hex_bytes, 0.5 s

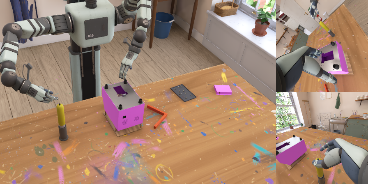R -327 933 1091, 61 61 50, 64 0 -77, 23, tips 13 15 105, 13 63 105, 5 37 62, -8 34 55. L 0 958 1343, -1 100 -1, 51 1 86, 81, tips 12 10 103, 17 -89 104, 3 -90 105, -11 -90 102. Base. Camera 1218, 4 63 78, 100 -7 0

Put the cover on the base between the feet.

811802809800800800B6B8008008008008008008008008008008008007F98107FF8008008000008008008008008008008008008008008008008ABB33593
